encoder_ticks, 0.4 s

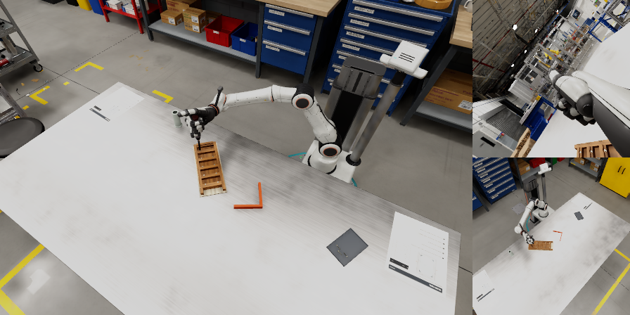R joints 71 29 80 75 91 -49, 540 -512 1011, 77 63 8, 63 -77 8, 0, tips 79 141 111, 31 53 86, 7 51 77, -17 53 68, -40 55 87. Torso joints 179. Base. Camera 1151 50 1847, -54 -32 -78, -51 86 0
2851,2373,2963,2902,3082,1486,0,79,141,111,31,53,86,7,51,77,-17,53,68,-40,55,87,179,0,0,2048

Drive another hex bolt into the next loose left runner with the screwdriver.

2851,2375,2964,2898,3079,1484,0,79,142,110,31,57,83,8,54,78,-17,53,67,-40,56,85,179,0,0,2048
